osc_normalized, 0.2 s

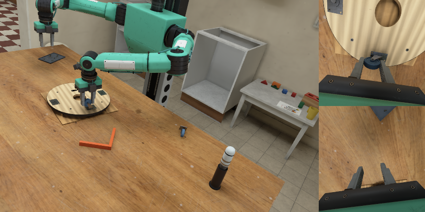R 587 -297 183, 0 1 -100, -98 17 0, 44. L 658 174 82, 0 0 -100, -98 18 0, 39. Base. Camera 1305 999 752, -71 -47 -52, -63 75 19

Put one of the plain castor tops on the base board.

[0.000, 0.000, 0.000, 0.000, 0.000, 0.000, 0.19, 0.007, 0.023, -0.029, 0.005, -0.004, 0.000, 0.47, 0.000, 0.000, 0.000]
